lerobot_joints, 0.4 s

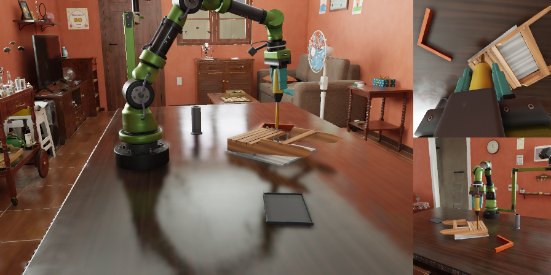R joints -12 26 4 79 -25 80 -20, 481 127 211, 13 2 -99, 24 -97 1, 37. Camera 73 -1130 382, 11 96 -27, 99 -12 -2
{"j1.pos": -12.2, "j2.pos": 26.2, "j3.pos": 4.0, "j4.pos": 79.1, "j5.pos": -25.1, "j6.pos": 79.5, "j7.pos": -20.2, "grip.pos": 40}

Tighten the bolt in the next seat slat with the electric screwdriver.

{"j1.pos": -12.0, "j2.pos": 26.0, "j3.pos": 3.9, "j4.pos": 79.2, "j5.pos": -25.0, "j6.pos": 79.6, "j7.pos": -20.4, "grip.pos": 29}
